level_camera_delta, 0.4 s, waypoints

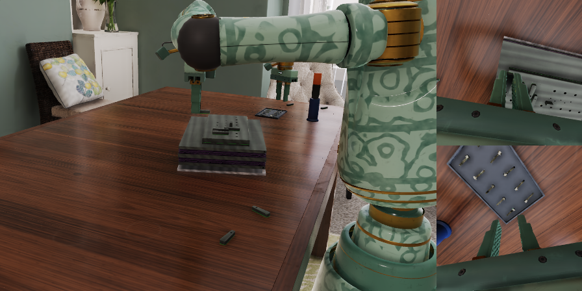R 282 329 1673, 0 100 0, -64 0 77, 28. L -47 228 988, 0 100 0, 5 0 100, 11. Base. Camera 391, 1 31 95, 100 -4 0

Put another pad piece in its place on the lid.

R500501501500501500500 L500499500500501500490 B500419501
